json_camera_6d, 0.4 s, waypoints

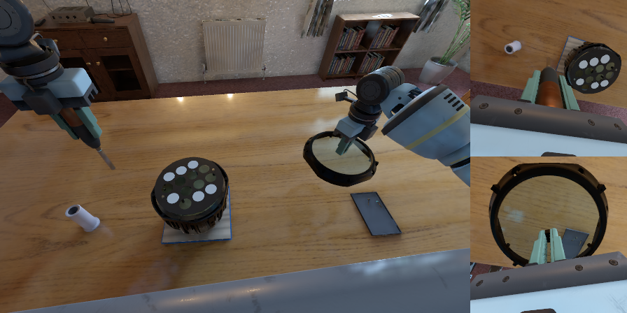R 323 -21 604, 0 66 75, 85 -40 35, 8. L -308 -51 411, 0 64 77, 99 -9 8, 30. Base. Camera 629, 0 -66 -75
{"right": {"position": [0.323, -0.021, 0.604], "rotation": [-0.532, -0.636, 0.559, 0.847, -0.403, 0.347], "gripper": 0.008}, "left": {"position": [-0.308, -0.051, 0.411], "rotation": [-0.120, -0.762, 0.637, 0.993, -0.089, 0.080], "gripper": 0.030}, "base": [0.000, 0.000, 0.000]}

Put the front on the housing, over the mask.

{"right": {"position": [0.185, -0.042, 0.529], "rotation": [-0.796, -0.454, 0.401, 0.605, -0.603, 0.520], "gripper": 0.000}, "left": {"position": [-0.308, -0.052, 0.410], "rotation": [-0.120, -0.762, 0.637, 0.993, -0.089, 0.080], "gripper": 0.001}, "base": [0.000, 0.000, 0.000]}
